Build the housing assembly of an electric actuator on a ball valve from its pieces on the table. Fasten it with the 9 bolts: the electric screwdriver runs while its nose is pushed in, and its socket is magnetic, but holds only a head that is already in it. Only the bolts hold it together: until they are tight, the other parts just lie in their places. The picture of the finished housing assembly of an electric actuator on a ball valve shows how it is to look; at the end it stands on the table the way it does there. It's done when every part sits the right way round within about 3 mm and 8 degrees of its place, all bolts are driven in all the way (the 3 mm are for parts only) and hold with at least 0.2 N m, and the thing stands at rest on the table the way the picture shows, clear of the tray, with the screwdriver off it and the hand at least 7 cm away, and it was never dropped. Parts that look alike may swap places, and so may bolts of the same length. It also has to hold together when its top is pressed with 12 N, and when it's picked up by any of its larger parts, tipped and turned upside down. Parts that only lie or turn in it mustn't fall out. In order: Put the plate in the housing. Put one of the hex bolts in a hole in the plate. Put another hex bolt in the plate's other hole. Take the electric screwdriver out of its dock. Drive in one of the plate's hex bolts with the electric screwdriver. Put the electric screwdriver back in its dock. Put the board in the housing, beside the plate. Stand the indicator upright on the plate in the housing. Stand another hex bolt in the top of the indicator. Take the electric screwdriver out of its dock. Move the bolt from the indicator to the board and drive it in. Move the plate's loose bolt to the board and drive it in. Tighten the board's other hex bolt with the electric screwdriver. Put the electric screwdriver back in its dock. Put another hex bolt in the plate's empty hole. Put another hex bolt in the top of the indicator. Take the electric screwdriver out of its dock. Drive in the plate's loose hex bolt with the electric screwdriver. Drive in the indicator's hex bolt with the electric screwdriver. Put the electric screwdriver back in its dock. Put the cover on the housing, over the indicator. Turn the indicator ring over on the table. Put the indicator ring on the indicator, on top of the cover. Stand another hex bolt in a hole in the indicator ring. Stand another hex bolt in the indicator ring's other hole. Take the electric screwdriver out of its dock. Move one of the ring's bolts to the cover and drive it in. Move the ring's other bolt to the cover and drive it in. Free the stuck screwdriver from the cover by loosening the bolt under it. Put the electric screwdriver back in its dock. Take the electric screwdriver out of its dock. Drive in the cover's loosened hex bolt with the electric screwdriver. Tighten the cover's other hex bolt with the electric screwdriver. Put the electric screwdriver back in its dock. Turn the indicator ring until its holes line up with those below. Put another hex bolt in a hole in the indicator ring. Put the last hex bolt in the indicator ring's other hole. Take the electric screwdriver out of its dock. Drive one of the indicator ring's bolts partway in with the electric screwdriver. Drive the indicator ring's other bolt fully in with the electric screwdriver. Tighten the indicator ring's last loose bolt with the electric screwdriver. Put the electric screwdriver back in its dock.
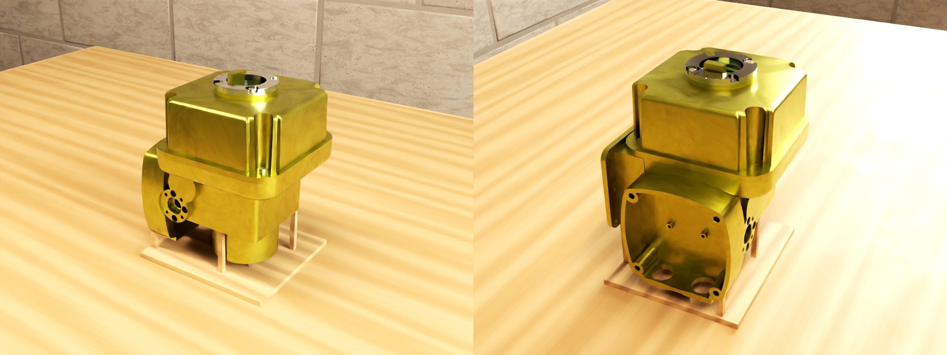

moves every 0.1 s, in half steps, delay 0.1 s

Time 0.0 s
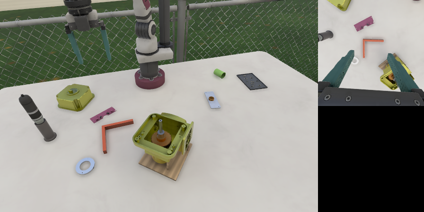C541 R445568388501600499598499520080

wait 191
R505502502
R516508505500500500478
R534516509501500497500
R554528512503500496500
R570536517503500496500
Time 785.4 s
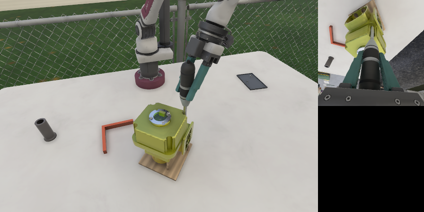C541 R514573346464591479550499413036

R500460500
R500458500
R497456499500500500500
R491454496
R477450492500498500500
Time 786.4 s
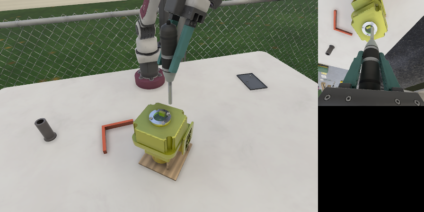C541 R498550341467592477555499417036

R441502484499492503500
R462516489
R479518495
R493512499
hold
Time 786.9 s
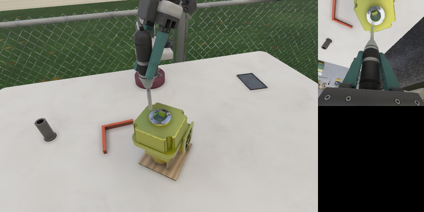C541 R489553338467591475558499419036

hold
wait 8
R500504500
R501508502
R501510502
R501510502
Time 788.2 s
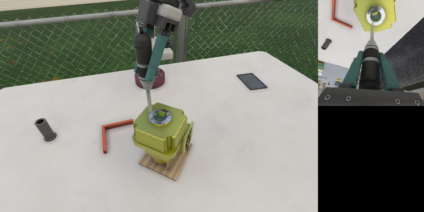C541 R489554338467591475558499419036

R498510501
R498510501
R500510500
R501510502
R500508500
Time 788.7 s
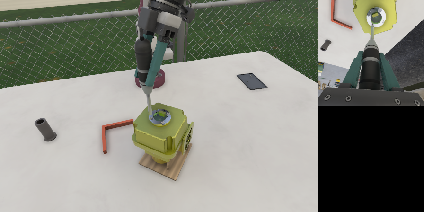C541 R489557338467591475558499419036

R500506500
R500504500
R501504502
R500504500
R500504500
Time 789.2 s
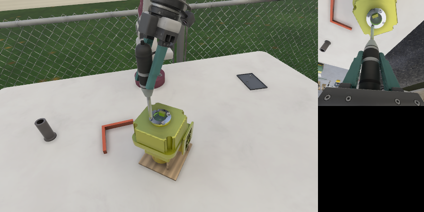C541 R489559338467591475558499419036

hold
R501500502
hold
hold
hold
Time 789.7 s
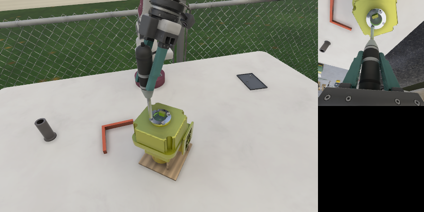C541 R489560338467591475558499419036

hold
hold
hold
R500500500
R500502500
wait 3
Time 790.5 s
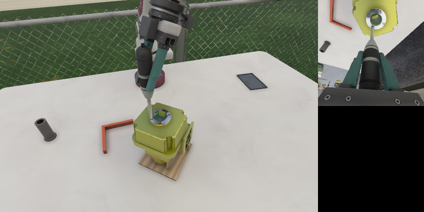C541 R489561338467591475558499419036

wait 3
R500496500
R500494500
R500490500
R500486500
R500482500
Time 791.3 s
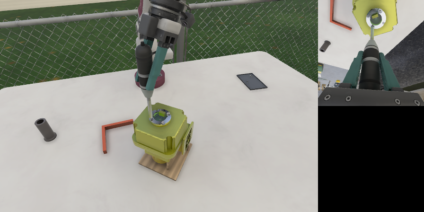C541 R489559338467591475558499419036

R500478500
R501476502
R501476502
R501480502
R500486500
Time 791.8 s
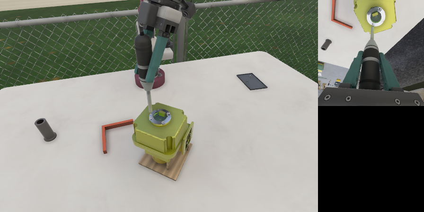C541 R489554338467591475558499419036

hold
hold
hold
hold
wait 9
R500498500500498500500
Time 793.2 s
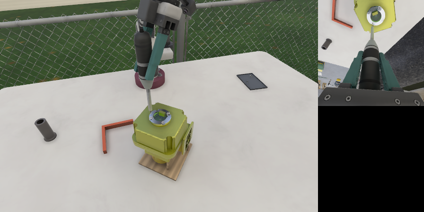C541 R489553338467591475558499419036

R497496499500494500500
R495496498502486499500
R489496497505472497500
R485496494507458496500
R482498492507444496500
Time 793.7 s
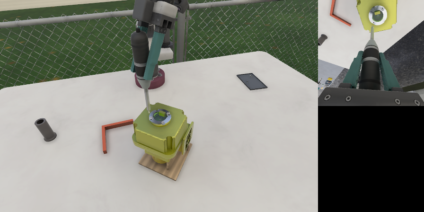C541 R487553337474592472573500432036

R476500490505434497500
R475502491501430497500
R475504491495432498500
R477506492491442500500
R480510493491454500500
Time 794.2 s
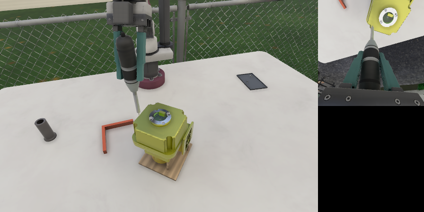C541 R481554334495592461599498484036

R485514494494468501500
R492512498494482501500
R497510499498492501500
R498506501
R501502502500500500500
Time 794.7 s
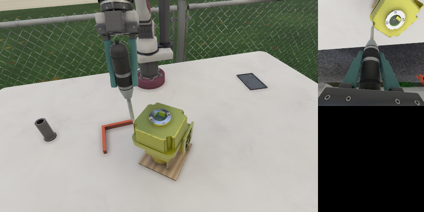C541 R479557333501591458600499500036

hold
hold
hold
hold
hold
hold
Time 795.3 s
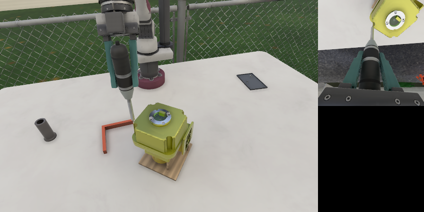C541 R479557334501590457600499500036

hold
hold
hold
hold
hold
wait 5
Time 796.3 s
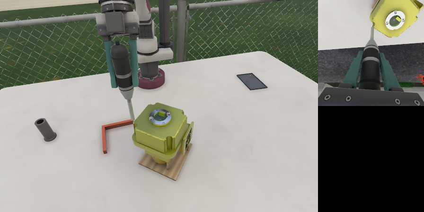C541 R479557334501590457600499500036

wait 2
R500500500
R498504501
R499508503
R501512502
R501518502
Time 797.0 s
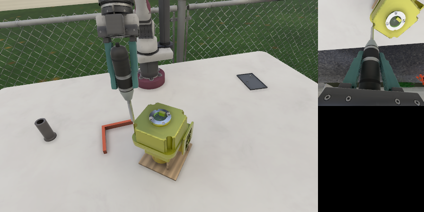C541 R479559334501590457600498500036

R499528503
R499534503
R501538502
R498536501
R498532501
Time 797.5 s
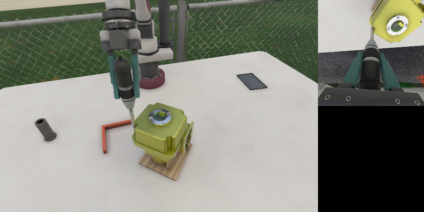C541 R479568334501590457600499500036

R499522503
R501514502
R500508500
R502504499
R500502500
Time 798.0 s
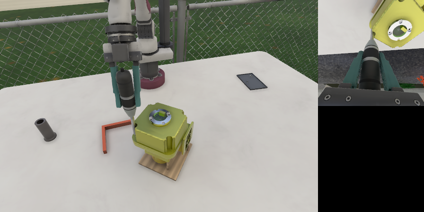C541 R478573334501590457600499500036

hold
R502500499
hold
R503498501
R500498504
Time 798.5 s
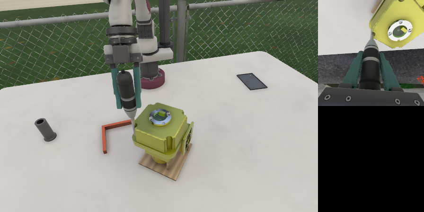C541 R479573334501590457600499500036

R496498502
R493498499
R496498497
R500498496
R503498496
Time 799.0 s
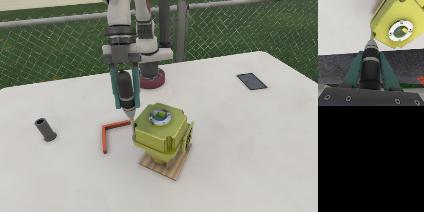C541 R478573334501590457600499500036

R504498500
R504498503
R502498504
hold
R499498503
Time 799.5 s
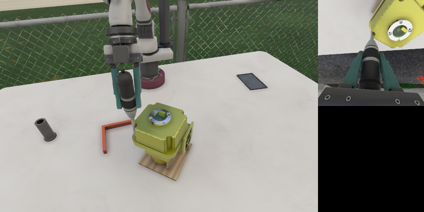C541 R479573334501590457600499500036

R496498502
hold
hold
R501498497
hold
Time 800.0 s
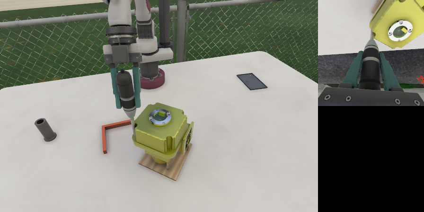C541 R478573334501590457600499500036

R503500501
hold
hold
R498502501
hold
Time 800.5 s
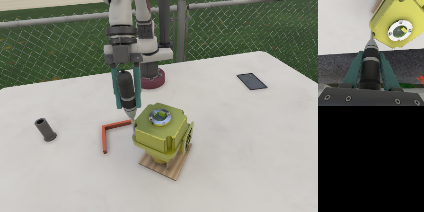C541 R479573334501590457600499500036

R498504501
hold
hold
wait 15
R500498500
R500494500
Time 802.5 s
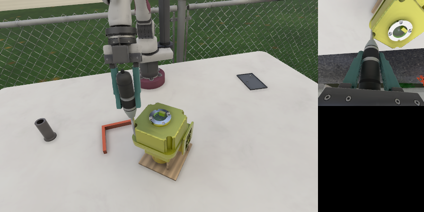C541 R479573334502590457600498500036

R503494501
R504496500
R504500500
hold
R499500503
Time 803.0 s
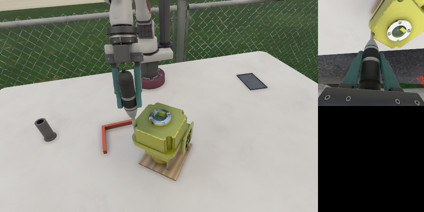C541 R479573334501590457600499500036

R496498502
R497498499
R500498496
R503498496
R504498500
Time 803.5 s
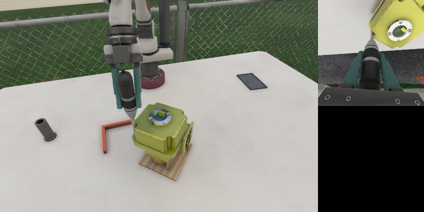C541 R479573334501590457600499500036

R505498502
R505498504
R500498504
R497500504
R496500502
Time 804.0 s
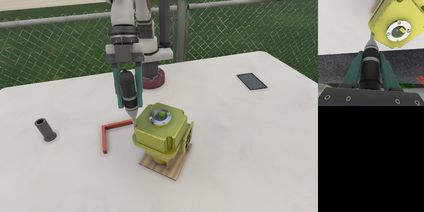C541 R479573334501590457600499500036

R496498500
R496498497
R501498497
hold
R502498499
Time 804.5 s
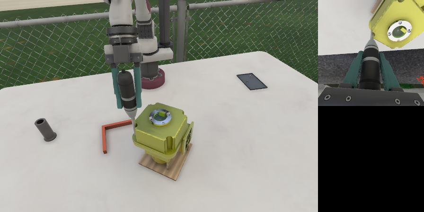C541 R479573334501590457600499500036

R503498501
hold
R501498502
R498500501
hold
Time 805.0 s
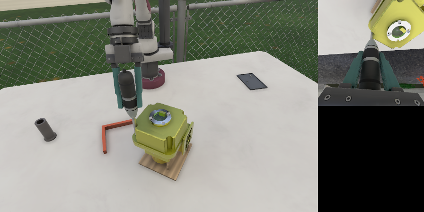C541 R479573334501590457600499500036

hold
R500502500
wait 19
R500500500
R499496498
R499494498
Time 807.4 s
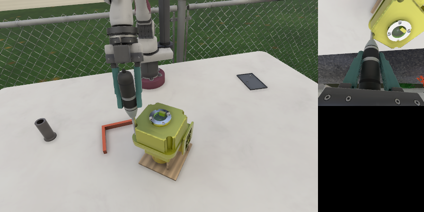C541 R479573334501590457600498500036

R501494497
R501498497
R502502499
R502502499
R502500499
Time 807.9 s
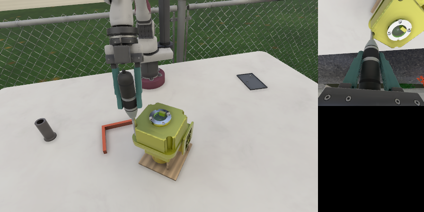C541 R479573334501590457600499500036

R502500499
R503500501
R500500504
R498500505
R495500503
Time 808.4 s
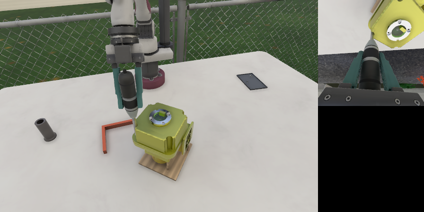C541 R480573334501590457600499500036

R496500500
R498500496
R499500494
R502498495
R504496498
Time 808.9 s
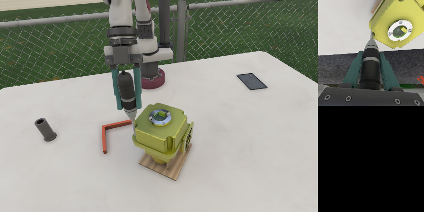C541 R479574333501591458600498500036

R504496503
R502498504
R500498504
hold
R498496501
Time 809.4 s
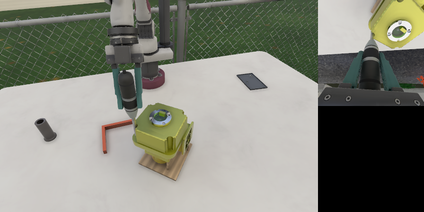C541 R479573334501590457600499500036

hold
hold
R501498497
R501500497
R500500500
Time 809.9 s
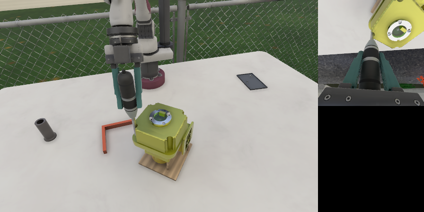C541 R479573333501590457600499500036

R501500502
R501500502
R501502502
hold
hold
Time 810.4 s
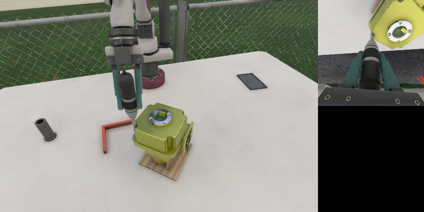C541 R479574334501590457600499500036

hold
hold
hold
hold
hold
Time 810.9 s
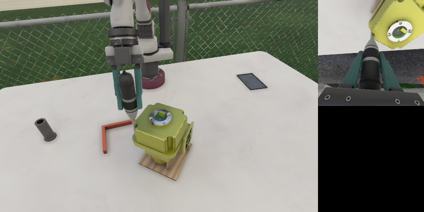C541 R479574334501590457600499500036

hold
hold
hold
hold
hold
